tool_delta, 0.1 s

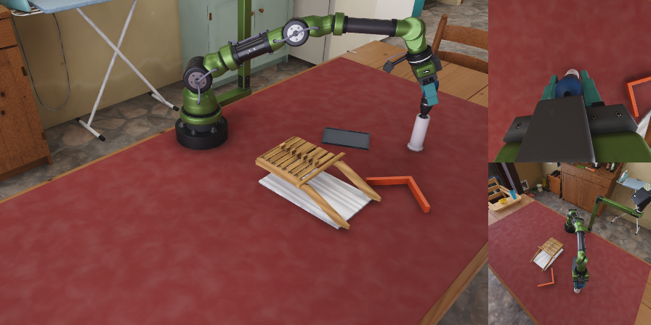R 550 592 1173, 43 90 -4, -8 -1 -100, 40. Camera 771, 0 58 82, 100 -1 0

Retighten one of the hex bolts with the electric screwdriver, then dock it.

R510499466500505500460
